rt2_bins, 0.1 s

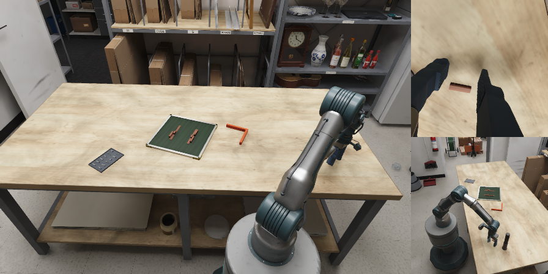R 450 -360 33, -8 9 -99, -62 77 12, 55. Base. Camera -471 240 926, 77 2 -63, 3 -100 1

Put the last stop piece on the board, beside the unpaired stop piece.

0 133 132 127 128 128 127 118 128 128 128
